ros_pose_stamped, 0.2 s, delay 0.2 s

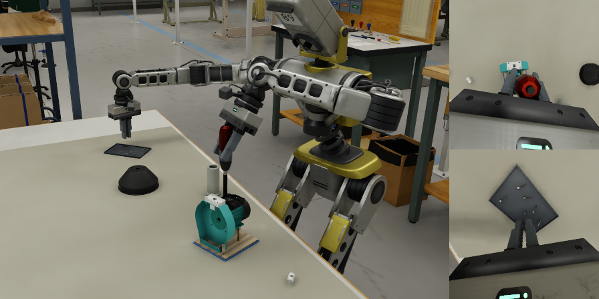R 361 -624 61, 0 0 -100, 100 -3 0, 8. L 515 77 251, 50 -13 -86, -26 -97 0, 30. Base. Camera 1278 920 724, -62 -68 -38, -74 67 1
right_pose: {position: {x: 0.3612, y: -0.6237, z: 0.0614}, orientation: {x: -0.718, y: -0.696, z: 0.001, w: 0.001}}
right_gripper: {position: 0.0083}
left_pose: {position: {x: 0.5147, y: 0.0769, z: 0.2508}, orientation: {x: 0.955, y: -0.126, z: 0.266, w: 0.035}}
left_gripper: {position: 0.0301}
base: {forward: 0.0000, left: 0.0000, turn_left: 0.000}

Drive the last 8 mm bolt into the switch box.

right_pose: {position: {x: 0.3607, y: -0.6254, z: 0.0538}, orientation: {x: -0.840, y: -0.543, z: 0.001, w: 0.001}}
right_gripper: {position: 0.0092}
left_pose: {position: {x: 0.5144, y: 0.0769, z: 0.2517}, orientation: {x: 0.955, y: -0.126, z: 0.266, w: 0.034}}
left_gripper: {position: 0.0202}
base: {forward: -0.0002, left: 0.0000, turn_left: 0.000}
